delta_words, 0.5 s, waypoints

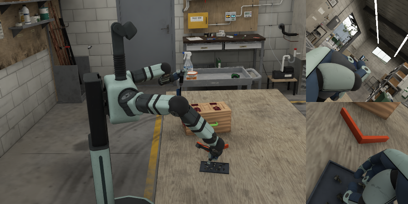R 256 868 1408, -26 96 13, 44 0 90, 2, tips 14 29 91, 15 51 92, 5 37 62, -8 34 56. L 227 573 2167, 80 -23 -56, -54 15 -83, 0, tips 31 -51 87, 17 -32 68, 5 -29 64, -7 -24 59. Base. Camera 892, -2 34 94, 100 5 0

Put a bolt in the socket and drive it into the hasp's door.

R left 16 down 19 away 8 cw 5 close 1t500500500i500500500m500500500r500500500 L up 1 tipaway 0t498489494i499493476m499492477r501488478 B500500500
